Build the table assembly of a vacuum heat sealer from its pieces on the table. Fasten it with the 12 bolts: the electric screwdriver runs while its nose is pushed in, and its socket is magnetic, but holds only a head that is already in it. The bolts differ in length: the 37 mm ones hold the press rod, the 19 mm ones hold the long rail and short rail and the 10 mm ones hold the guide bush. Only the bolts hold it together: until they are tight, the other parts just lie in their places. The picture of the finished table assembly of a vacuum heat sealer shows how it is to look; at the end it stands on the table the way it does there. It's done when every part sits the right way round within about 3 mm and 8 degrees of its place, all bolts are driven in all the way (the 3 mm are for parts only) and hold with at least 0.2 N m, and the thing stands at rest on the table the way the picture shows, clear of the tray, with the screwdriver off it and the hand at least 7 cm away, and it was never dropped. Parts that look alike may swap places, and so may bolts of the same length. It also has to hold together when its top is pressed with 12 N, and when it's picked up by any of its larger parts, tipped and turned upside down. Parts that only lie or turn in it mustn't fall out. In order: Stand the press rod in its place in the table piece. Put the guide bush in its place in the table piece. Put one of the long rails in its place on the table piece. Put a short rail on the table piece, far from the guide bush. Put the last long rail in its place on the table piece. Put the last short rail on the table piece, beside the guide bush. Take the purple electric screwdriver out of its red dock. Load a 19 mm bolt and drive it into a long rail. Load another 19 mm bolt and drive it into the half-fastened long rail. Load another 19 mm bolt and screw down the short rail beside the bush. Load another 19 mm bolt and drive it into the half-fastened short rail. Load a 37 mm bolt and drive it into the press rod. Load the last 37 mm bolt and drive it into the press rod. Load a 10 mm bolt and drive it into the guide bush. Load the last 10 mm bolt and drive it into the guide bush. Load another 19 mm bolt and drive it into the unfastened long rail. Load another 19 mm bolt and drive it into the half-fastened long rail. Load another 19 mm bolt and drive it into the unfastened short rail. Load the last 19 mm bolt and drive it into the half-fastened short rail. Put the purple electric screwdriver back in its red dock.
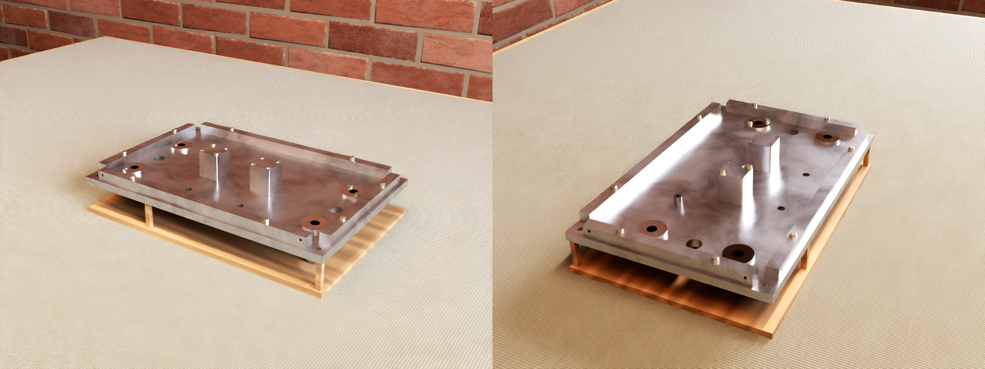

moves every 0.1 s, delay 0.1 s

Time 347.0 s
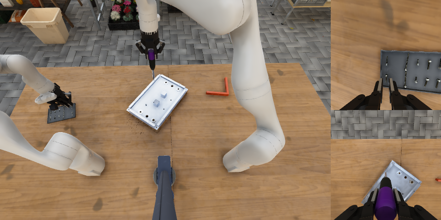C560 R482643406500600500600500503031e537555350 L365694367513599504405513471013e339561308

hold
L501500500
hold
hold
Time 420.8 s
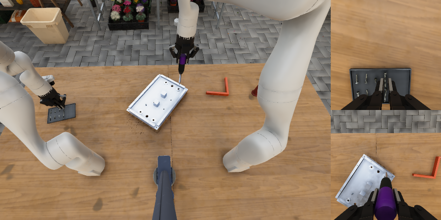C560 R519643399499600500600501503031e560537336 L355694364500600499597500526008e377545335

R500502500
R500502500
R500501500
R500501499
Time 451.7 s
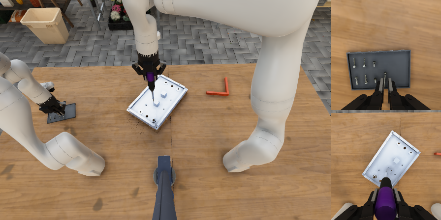C560 R483634366499600500600501503031e548536323 L358694354500600500597500523008e376542328

R501499500
R500500499
R500502499
hold
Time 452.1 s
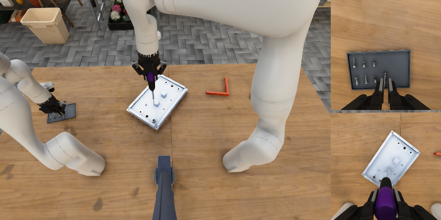C560 R484635365499600500600501503031e548536323 L358694354500600500597500523008e376542328

R500502500
R500504500
R500506500
R501505500
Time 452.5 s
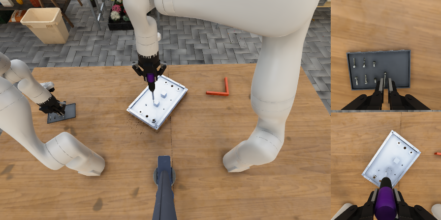C560 R484636365499600500600501503031e548536323 L358694354500600500597500523008e376542328

R500505500
R500505500
R500505500
R500504500
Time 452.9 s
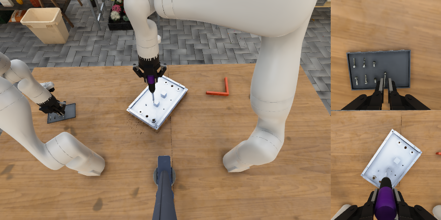C560 R484639365499600500600501503031e547536324 L358694354500600500597500523008e376542328

R500505500
R501505500
R501504500
R500502501
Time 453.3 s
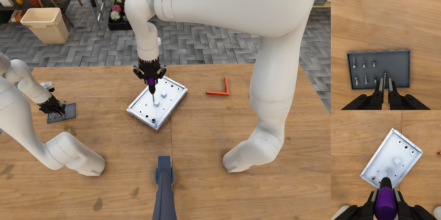C560 R484641365499600500600501503031e547536324 L358694354500600500597500523008e376542328

R500501501
R500502500
R500501500
R500502500
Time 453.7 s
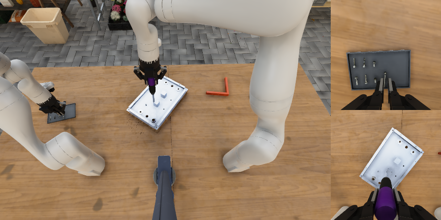C560 R484642366499600500600501503031e547536324 L358694354500600500597500523008e376542328

hold
R500502499
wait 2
R500502500
hold
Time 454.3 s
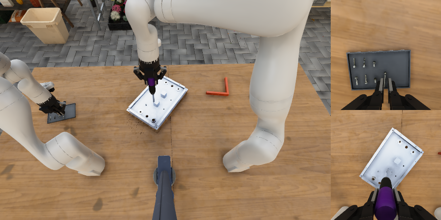C560 R484642366499600500600501503031e547536324 L358694354500600500597500523008e376542328

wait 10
R500504500
R500505500
R500506500
hold
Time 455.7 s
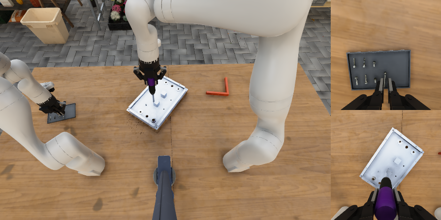C560 R484642366499600500600501503031e546537325 L358694354500600500597500523008e376542328

R500506499
hold
R500506499
hold
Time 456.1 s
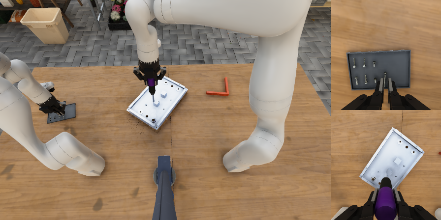C560 R483643366499600501600501503031e546537325 L358694354500600500597500523008e376542328

hold
hold
hold
hold
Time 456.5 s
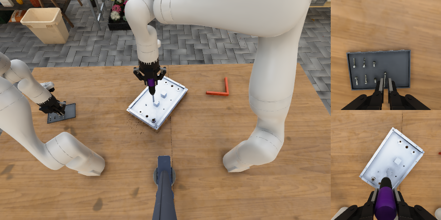C560 R483643366500600501600500503031e546537325 L358694354500600500597500523008e376542328

hold
R501506500
hold
hold
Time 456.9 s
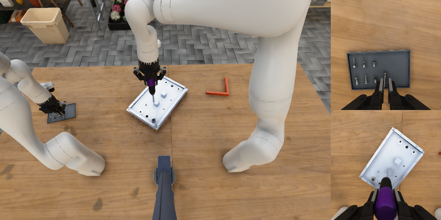C560 R483643366499600500600501503031e546537325 L358694354500600500597500523008e376542328

R500506499
hold
R500507499
hold
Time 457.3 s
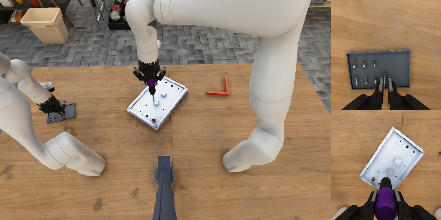C560 R483643366500600501600500503031e546537325 L358694354500600500597500523008e376542328

hold
hold
hold
hold
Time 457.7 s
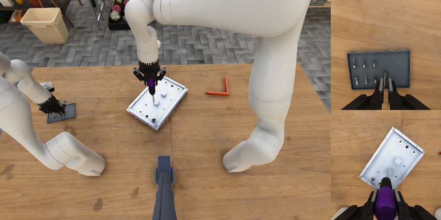C560 R483643366500600501600500503031e546537325 L358694354500600500597500523008e376542328

hold
R501506500
hold
R501507499
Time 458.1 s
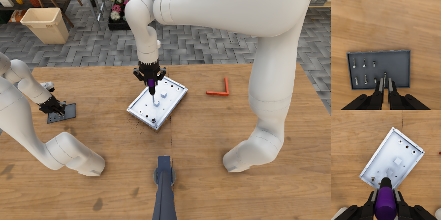C560 R483644366500600500600500503031e546537325 L358694354500600500597500523008e376542328

hold
hold
hold
hold
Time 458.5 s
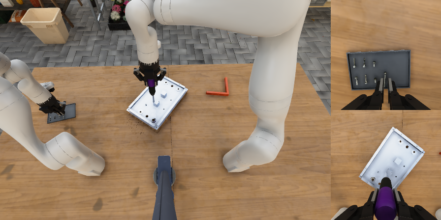C560 R483644366499600501600501503031e546537325 L358694354500600500597500523008e376542328

hold
hold
hold
hold
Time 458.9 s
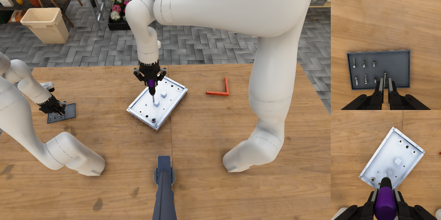C560 R483644366499600501600501503031e546537325 L358694354500600500597500523008e376542328

hold
hold
hold
hold
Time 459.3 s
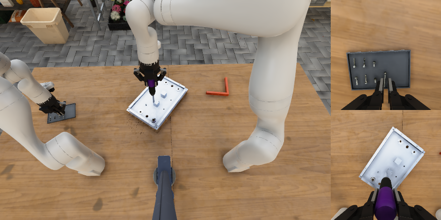C560 R483644366499600501600501503031e546537325 L358694354500600500597500523008e376542328

hold
hold
R500506500
hold
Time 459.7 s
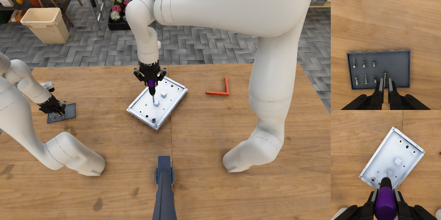C560 R483644366499600501600501503031e546537325 L358694354500600500597500523008e376542328

hold
R501506499
hold
hold
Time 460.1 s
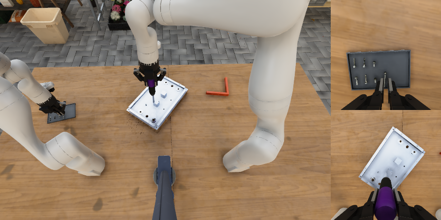C560 R483644366499600501600501503031e546537325 L358694354500600500597500523008e376542328

hold
R500506500
L500502500500502500500
L499505500500505500500
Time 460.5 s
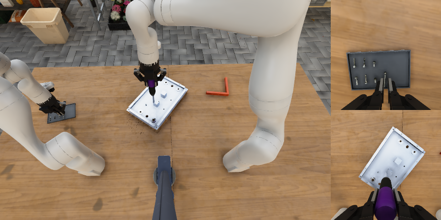C560 R483645366499600501600501503031e546537325 L358694354500600500597500522008e376542328

R501507499 L499507500500506500500
L498508500500506500500
L499509500499504500500
L499507500
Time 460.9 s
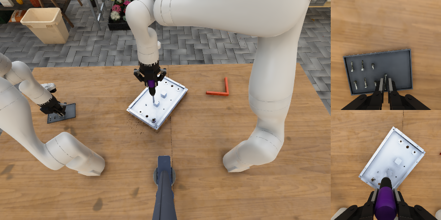C560 R483645366499600501600501503031e546537325 L357697354500600500599500514008e373544330

L500504500
L500502499
R500506500
L501501499500500500500
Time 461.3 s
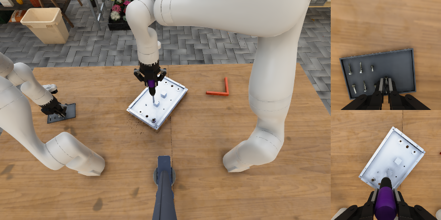C560 R483645366499600501600501503031e546537325 L357698354500600500599500514008e373545331

L501501499500500500495
hold
L500502500
hold
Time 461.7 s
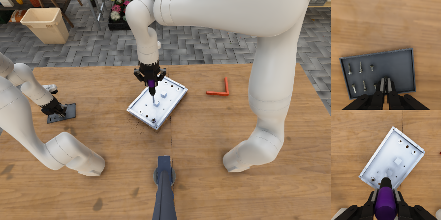C560 R483645366499600500600500503031e546537325 L357698354500600500599500513002e373545331

hold
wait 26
R501507499
hold
hold
